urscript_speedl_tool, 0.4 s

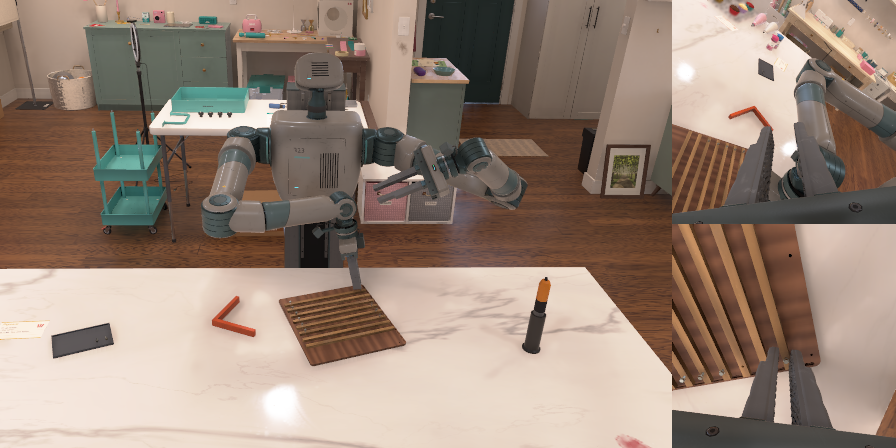R 88 974 1530, 21 98 -3, 3 3 100, 13. L 131 627 1419, -91 42 -3, -32 -65 69, 24. Base. Camera 1775, 1 45 89, 100 -3 0

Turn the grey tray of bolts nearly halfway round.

speedl(in_tool([0.108, -0.108, -0.080, 0.00, 0.04, 0.54]), a=5) # right
rq_move(115) # right
speedl(in_tool([0.000, 0.000, 0.000, 0.00, 0.00, 0.00]), a=5) # left
rq_move(206) # left
set_base([0.000, 0.000, 0.000])
